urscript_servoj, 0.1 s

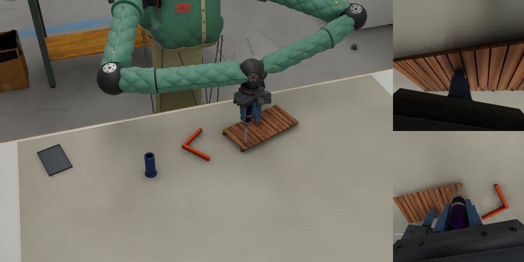R joints 82 24 -81 100 -97 96 58, 747 42 184, 1 0 -100, 30 -95 0, 30. L joints 82 50 -106 130 46 -71 82, 630 149 37, 42 -6 -90, 15 99 0, 0. Torso joints 624. Base. Camera 1988 -551 1357, -70 22 -68, 29 96 1
servoj([1.4280, 0.4213, -1.4209, 1.7531, -1.6956, 1.6789, 1.0099]) # right
rq_move(187) # right
servoj([1.4398, 0.8803, -1.8490, 2.2759, 0.7988, -1.2444, 1.4234]) # left
rq_move(255) # left
set_torso([0.624])
set_base([0.000, 0.000, 0.0000])

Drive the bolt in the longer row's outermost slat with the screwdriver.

servoj([1.4287, 0.4209, -1.4199, 1.7524, -1.6947, 1.6802, 1.0096]) # right
rq_move(210) # right
servoj([1.4358, 0.8784, -1.8535, 2.2698, 0.7957, -1.2443, 1.4221]) # left
set_base([0.000, 0.000, -0.0002])
